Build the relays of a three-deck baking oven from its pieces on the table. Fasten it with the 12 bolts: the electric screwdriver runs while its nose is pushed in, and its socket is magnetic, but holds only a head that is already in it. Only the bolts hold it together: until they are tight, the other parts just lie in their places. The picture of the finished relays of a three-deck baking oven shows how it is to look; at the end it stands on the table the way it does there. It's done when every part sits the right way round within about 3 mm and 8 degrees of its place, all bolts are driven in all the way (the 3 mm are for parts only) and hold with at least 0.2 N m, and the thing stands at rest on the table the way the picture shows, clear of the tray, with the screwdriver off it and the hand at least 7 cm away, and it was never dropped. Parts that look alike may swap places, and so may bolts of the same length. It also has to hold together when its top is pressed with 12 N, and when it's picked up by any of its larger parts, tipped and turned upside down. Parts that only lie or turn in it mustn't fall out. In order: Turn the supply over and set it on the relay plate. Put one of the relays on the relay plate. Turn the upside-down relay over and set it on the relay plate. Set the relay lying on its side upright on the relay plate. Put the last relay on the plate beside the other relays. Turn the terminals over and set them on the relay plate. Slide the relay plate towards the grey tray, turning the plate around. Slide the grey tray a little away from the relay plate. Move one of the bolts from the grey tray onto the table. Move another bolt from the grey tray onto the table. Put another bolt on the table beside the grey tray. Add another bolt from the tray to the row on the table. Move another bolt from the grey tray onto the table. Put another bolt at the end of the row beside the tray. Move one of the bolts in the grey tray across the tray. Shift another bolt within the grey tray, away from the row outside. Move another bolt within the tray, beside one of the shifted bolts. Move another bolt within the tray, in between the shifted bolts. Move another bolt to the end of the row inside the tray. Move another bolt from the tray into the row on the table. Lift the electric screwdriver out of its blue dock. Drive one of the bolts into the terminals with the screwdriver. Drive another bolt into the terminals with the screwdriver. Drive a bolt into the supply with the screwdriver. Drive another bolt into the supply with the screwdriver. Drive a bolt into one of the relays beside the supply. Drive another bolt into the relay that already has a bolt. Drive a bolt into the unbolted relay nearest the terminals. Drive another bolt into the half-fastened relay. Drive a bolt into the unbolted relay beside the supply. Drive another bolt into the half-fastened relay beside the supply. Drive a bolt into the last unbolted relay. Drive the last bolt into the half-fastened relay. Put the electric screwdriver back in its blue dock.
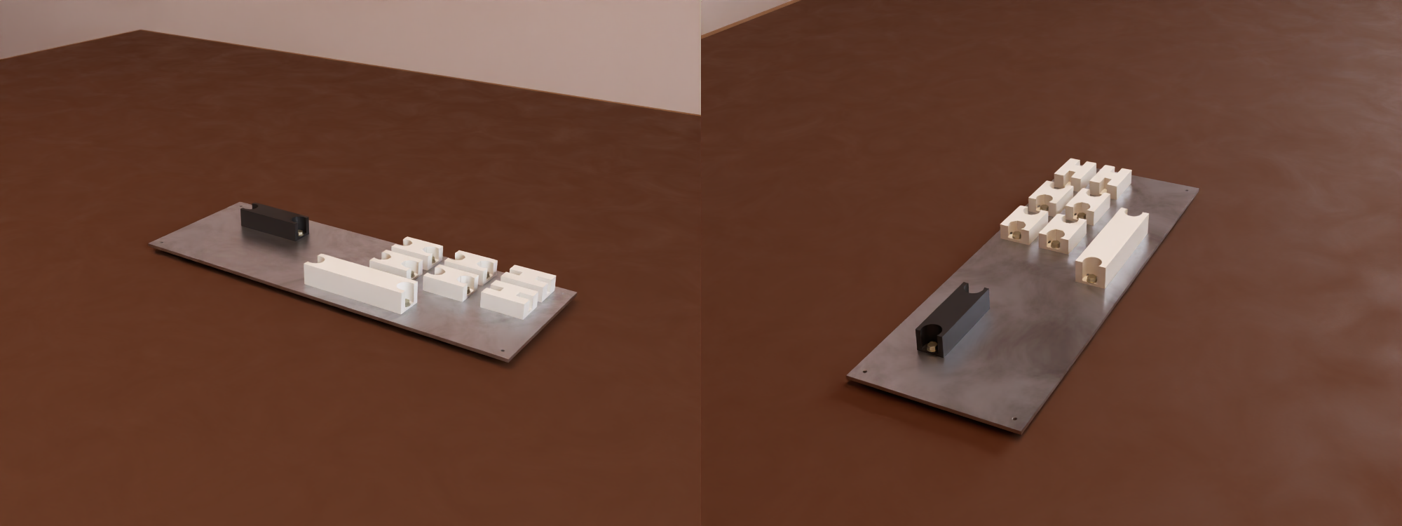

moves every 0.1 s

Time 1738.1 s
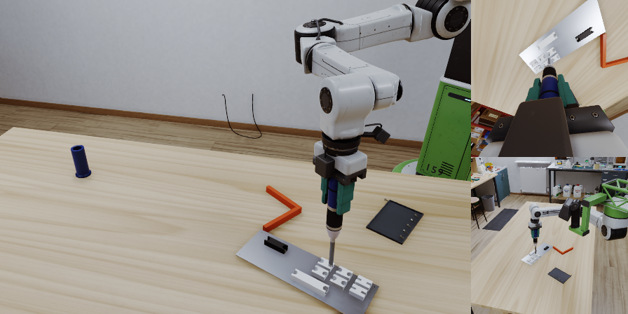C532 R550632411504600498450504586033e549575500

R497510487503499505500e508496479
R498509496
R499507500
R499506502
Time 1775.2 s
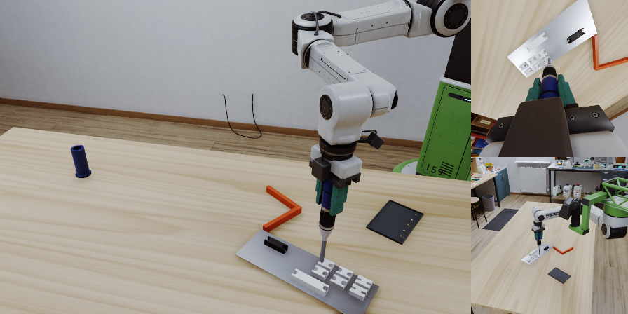C532 R549637419501600499449501586033e547571505

R500503500
R500504500
R500506500
R501506500
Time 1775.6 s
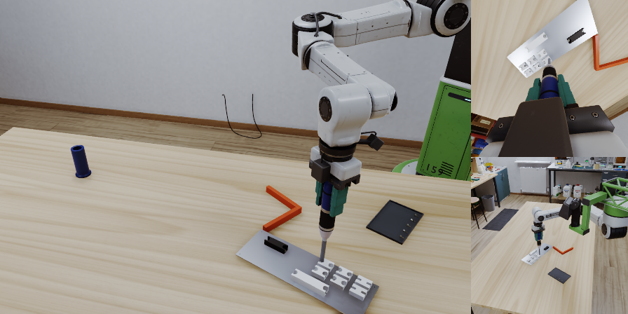C532 R549638419501600500449501586033e547571505

R500507500
hold
R500507501
R500507501
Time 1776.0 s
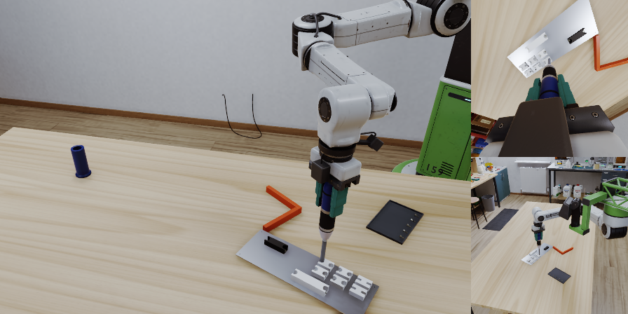C532 R549638419501600499449501586033e547572505

hold
hold
hold
hold
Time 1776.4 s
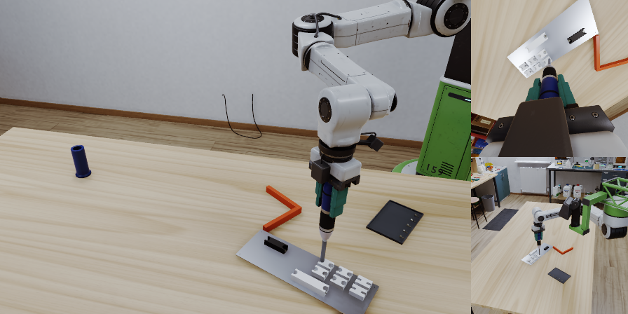C532 R549638419501600499449501586033e547572505

R500507501
hold
R501508501
hold
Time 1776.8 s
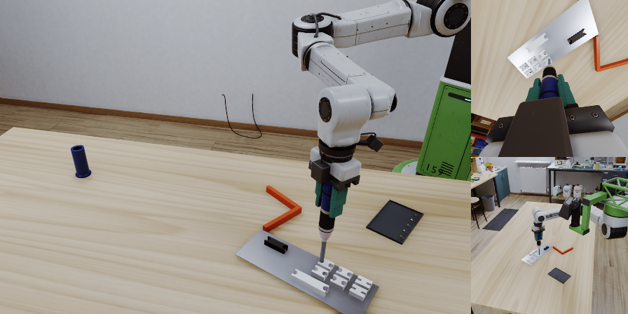C532 R549638418500600499449502586033e547572505

hold
hold
hold
hold
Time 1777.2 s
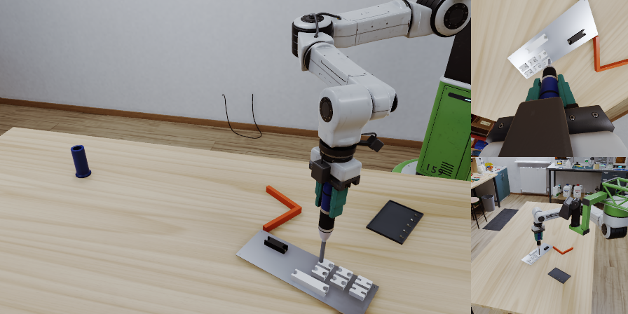C532 R549638418500600499449501586033e547572505

hold
hold
hold
R501508501
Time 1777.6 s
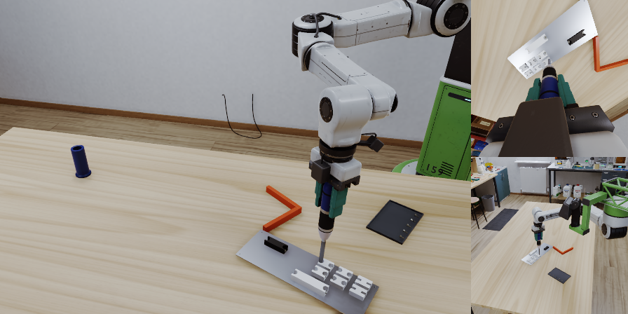C532 R549638418500600499449501586033e547572505

hold
hold
hold
hold
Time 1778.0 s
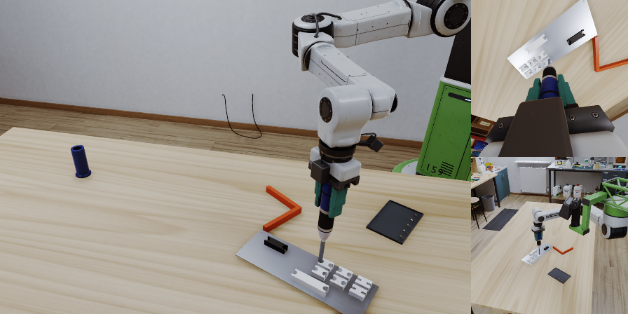C532 R548638419500600499449501586033e547572505

hold
hold
R502509501
hold
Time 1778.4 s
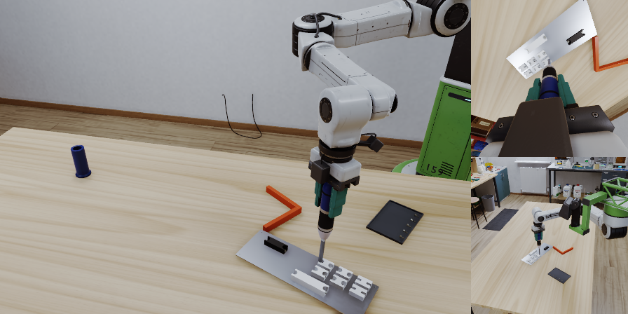C532 R548638419500600500449500586033e547572505

hold
R503509501
hold
hold
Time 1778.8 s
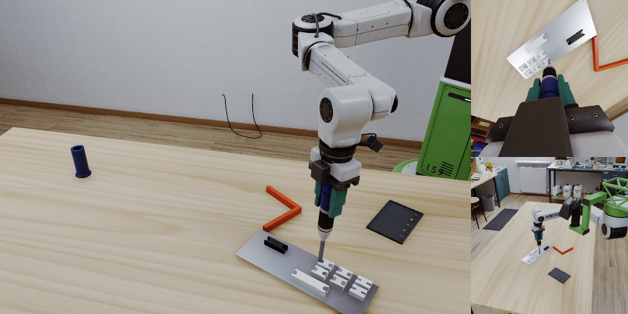C532 R549638419500600500449500586033e547572505

R501499500500500499500
hold
hold
hold
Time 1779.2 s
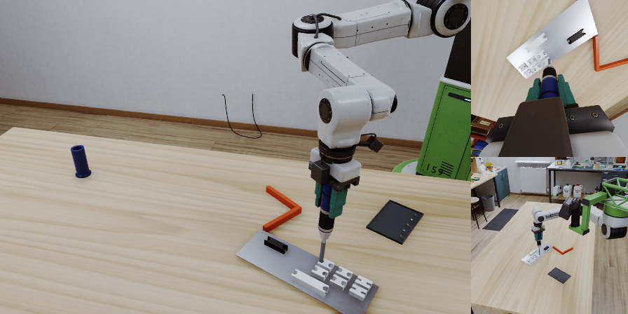C532 R549639419500600500449501586033e547572505

hold
hold
hold
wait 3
R501499501
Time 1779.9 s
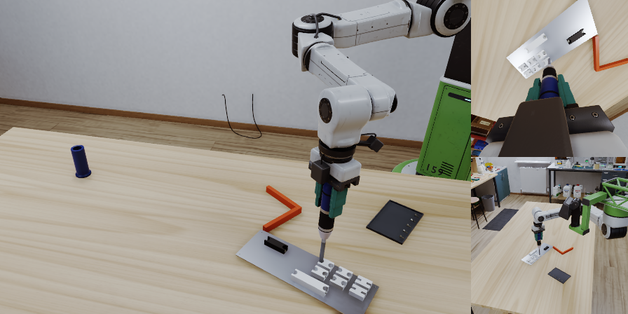C532 R549638419500600500449500586033e547572505

R501500501
R501501500
R501502500500500499500
R501503500
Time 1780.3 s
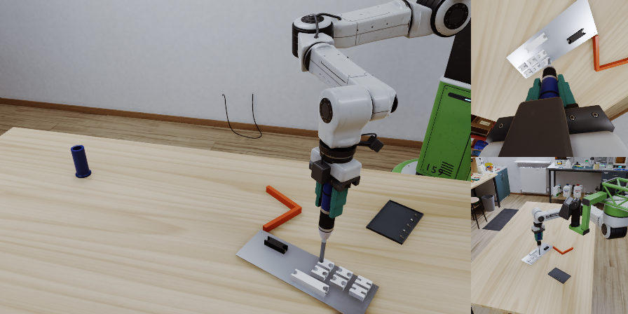C532 R549639419500600500449500586033e547572505

R501504501
R501504501
hold
hold
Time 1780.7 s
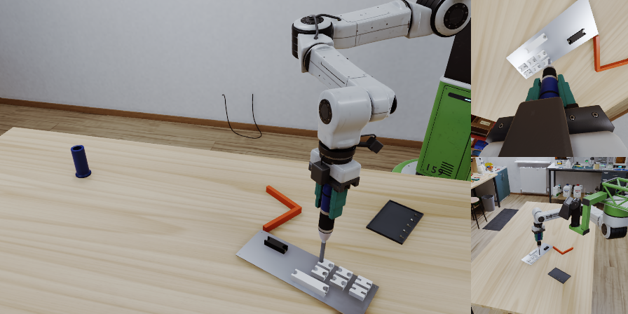C532 R549639419500600499449501586033e547573505

hold
hold
R501503501
hold
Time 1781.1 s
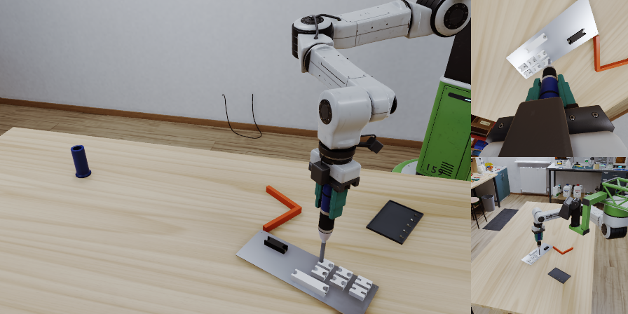C532 R549639419500600499449501586033e547573505

hold
hold
R501503500
R501504500
